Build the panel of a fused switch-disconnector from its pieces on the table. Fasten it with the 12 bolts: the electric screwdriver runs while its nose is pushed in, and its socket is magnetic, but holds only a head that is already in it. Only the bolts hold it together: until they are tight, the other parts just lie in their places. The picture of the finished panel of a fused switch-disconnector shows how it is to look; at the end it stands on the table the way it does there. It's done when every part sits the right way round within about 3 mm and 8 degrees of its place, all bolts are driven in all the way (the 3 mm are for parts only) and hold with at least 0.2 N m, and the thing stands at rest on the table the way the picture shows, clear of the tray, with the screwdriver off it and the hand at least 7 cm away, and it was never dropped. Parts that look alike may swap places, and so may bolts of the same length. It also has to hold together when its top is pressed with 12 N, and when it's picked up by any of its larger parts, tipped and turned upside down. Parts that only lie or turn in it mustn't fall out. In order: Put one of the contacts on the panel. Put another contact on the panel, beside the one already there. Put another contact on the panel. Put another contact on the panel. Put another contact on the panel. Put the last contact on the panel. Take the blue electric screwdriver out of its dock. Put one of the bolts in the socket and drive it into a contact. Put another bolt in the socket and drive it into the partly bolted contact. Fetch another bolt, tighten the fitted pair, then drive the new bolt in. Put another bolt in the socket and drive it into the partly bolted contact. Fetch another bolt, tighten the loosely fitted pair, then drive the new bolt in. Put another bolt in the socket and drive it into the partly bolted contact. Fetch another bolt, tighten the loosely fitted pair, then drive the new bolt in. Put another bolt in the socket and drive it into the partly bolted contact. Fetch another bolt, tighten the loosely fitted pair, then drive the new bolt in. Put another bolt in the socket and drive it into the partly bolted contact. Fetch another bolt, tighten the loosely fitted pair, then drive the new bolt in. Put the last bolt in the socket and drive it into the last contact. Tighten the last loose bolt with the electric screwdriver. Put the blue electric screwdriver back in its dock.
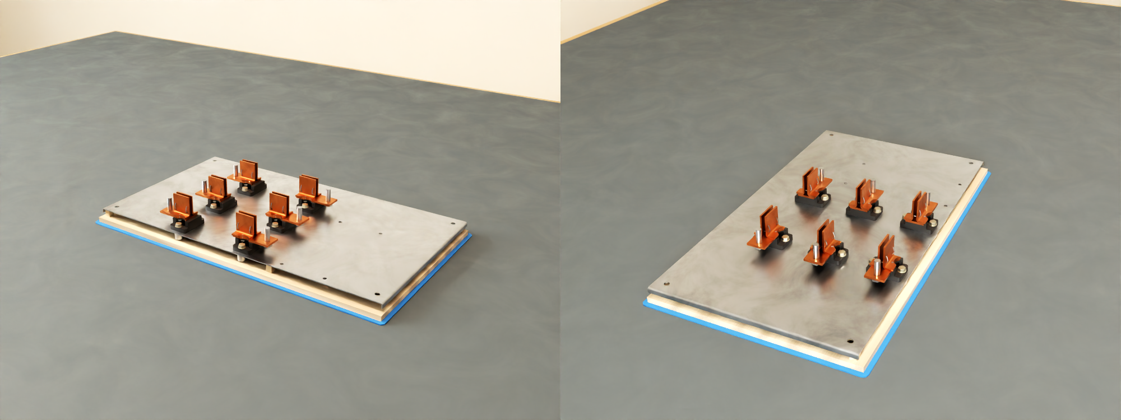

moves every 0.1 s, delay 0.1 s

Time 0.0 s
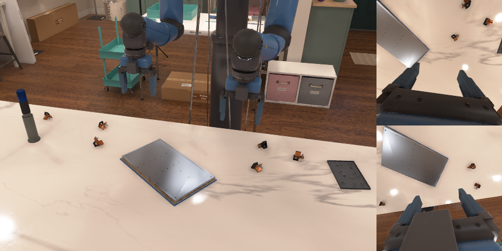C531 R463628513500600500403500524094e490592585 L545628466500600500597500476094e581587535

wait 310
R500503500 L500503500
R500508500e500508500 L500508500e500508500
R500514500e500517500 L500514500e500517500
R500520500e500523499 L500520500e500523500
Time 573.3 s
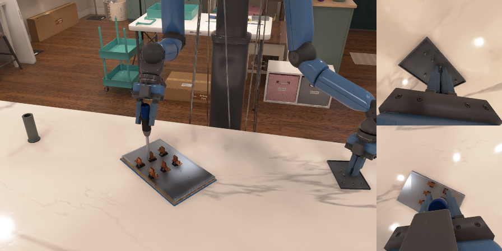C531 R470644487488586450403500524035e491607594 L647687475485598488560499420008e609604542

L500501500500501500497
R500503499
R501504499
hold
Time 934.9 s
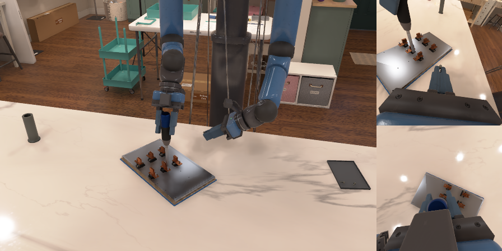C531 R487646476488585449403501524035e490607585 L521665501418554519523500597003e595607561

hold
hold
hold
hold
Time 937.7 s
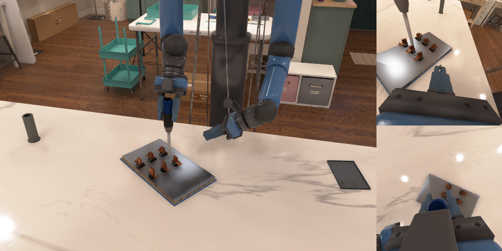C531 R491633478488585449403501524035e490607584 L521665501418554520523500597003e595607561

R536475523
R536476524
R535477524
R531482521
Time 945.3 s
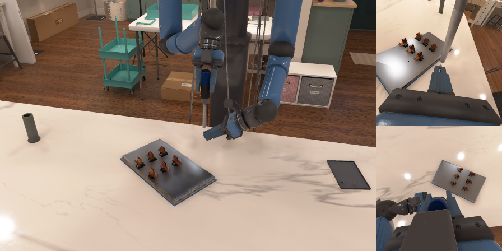C531 R519620497488585449403501524035e489607587 L521665501418554519523500597003e595607561

R501508500
R501505500 L500499500
R501503500
R500502500
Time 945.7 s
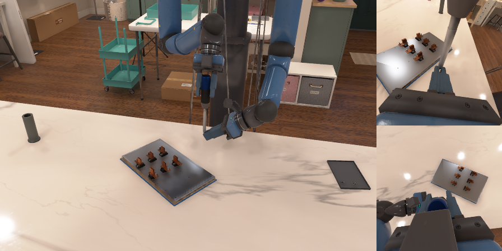C531 R520623497488585449403501524035e488607588 L521664501418554519523500597003e595607561

R500502501 L500499500501500504500
R500502501 L499499500503500512500
L498498500504500517500
R500501500 L498498500504500519500
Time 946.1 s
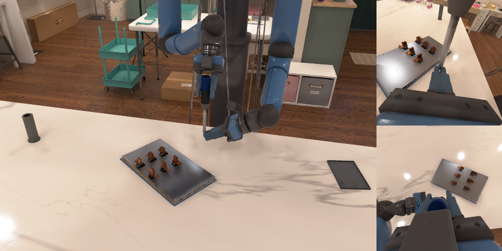C531 R519624497488585449403501524035e488607588 L521665501413544521523500597003e594607559

R500501500 L498498500504500519500
L498498501504500518500
R500501501 L498498501504500518500
L498498501505500518500
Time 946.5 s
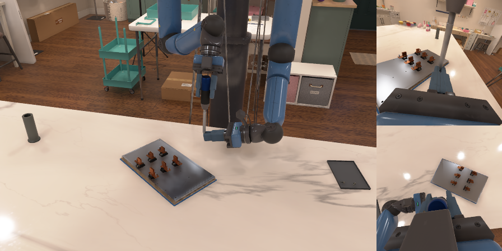C531 R519624497488585449403501524035e488607589 L520665501405521523523500597003e592606551

R499501500 L498497500504500515500
R499499499 L499497500502500508500
R498497500
hold
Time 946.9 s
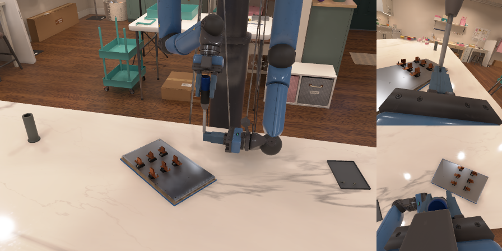C531 R519624497488586449403501524035e488607589 L519664501403500523523500597003e589604539

hold
R499500501
R499502500
R500504500
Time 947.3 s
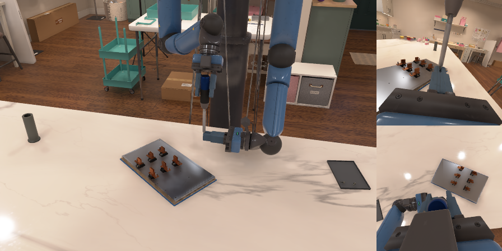C531 R519624497489585449403502524035e488607589 L519664501403500523523500597003e589604539

R500505500
R500505500
R500505501
R500505501
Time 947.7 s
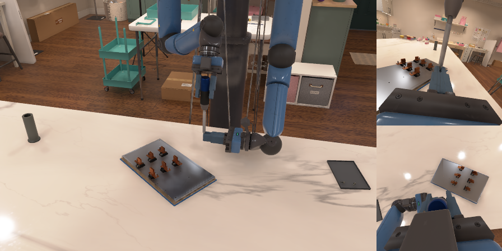C531 R519625497489586449403502524035e488607589 L519665501403501523523500597003e589604539

hold
hold
L500498499500500501509
R500499500500500500500 L500500500500500500500
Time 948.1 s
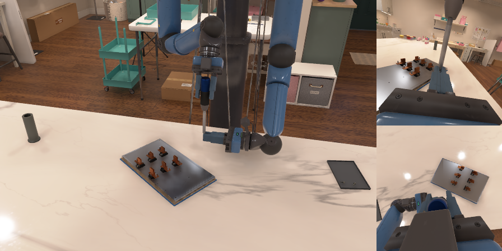C531 R519625497489585449403501524035e488607590 L520665501403501523523500597003e589604539

hold
hold
hold
hold
hold
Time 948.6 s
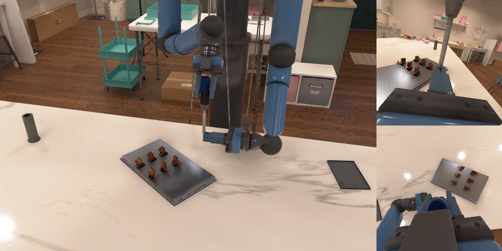C531 R519625497489585449403501524035e488607589 L519665501403501523523500597003e589604539

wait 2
L500498501
R500501501
R500503501 L500497500500500502500
hold
R500501500
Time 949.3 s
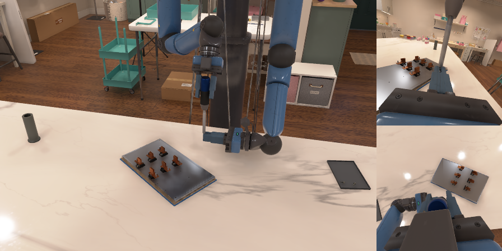C531 R519625497489585449403501524035e487607590 L520665501403501523523500597003e589604539

R500499500
R500498500
L500500501500500500500
R500501501
